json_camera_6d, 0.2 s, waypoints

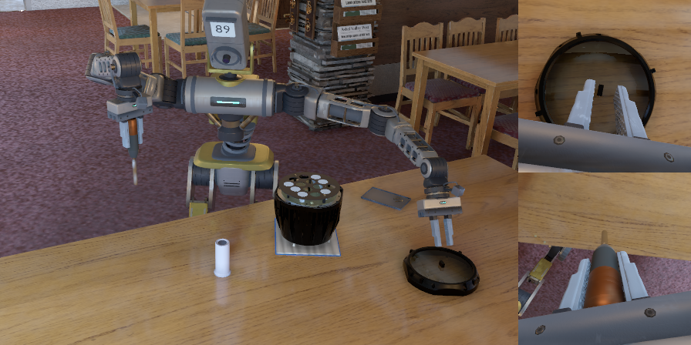R -340 -85 1611, -2 90 43, -69 29 -66, 31. L 513 192 1667, 9 99 -14, -98 6 -19, 24. Base. Camera 991, 2 -90 -44
{"right": {"position": [-0.340, -0.085, 1.611], "rotation": [0.720, 0.315, -0.619, -0.694, 0.295, -0.657], "gripper": 0.031}, "left": {"position": [0.513, 0.192, 1.667], "rotation": [0.175, -0.152, -0.973, -0.980, 0.062, -0.186], "gripper": 0.024}, "base": [0.000, 0.000, 0.000]}

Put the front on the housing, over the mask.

{"right": {"position": [-0.340, -0.087, 1.611], "rotation": [0.719, 0.314, -0.620, -0.695, 0.293, -0.657], "gripper": 0.000}, "left": {"position": [0.515, 0.202, 1.671], "rotation": [0.178, -0.156, -0.972, -0.980, 0.063, -0.189], "gripper": 0.024}, "base": [0.000, 0.000, 0.000]}
